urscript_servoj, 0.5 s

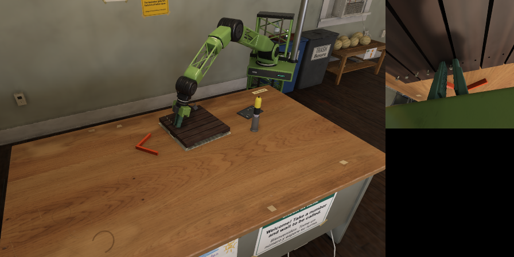R joints 15 62 60 -8 44 26, 1124 -309 42, 22 -17 -96, 58 82 -1, 14. Torso joints 569. Base. Camera 2251 254 876, -77 -32 -56, -38 93 -1
servoj([0.2604, 1.0792, 1.0396, -0.1477, 0.7701, 0.4493])
rq_move(220)
set_torso([0.569])
set_base([0.000, 0.000, 0.0000])

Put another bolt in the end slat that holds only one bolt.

rq_move(223)
set_base([0.000, 0.000, 0.0003])
